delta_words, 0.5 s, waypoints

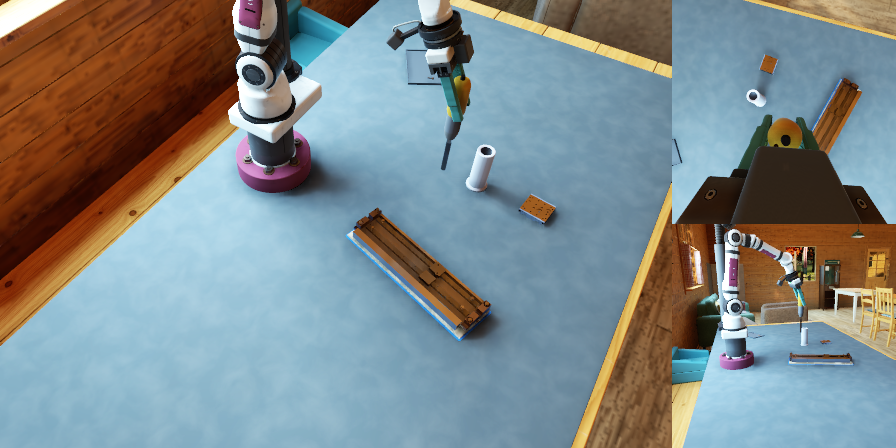R 226 668 775, 36 92 -14, -41 1 -91, 34. Camera 946, 0 80 61, 100 0 0

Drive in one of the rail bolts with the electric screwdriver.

R left 90 down 38 near 48 ccw 25 tipleft 1 close 10
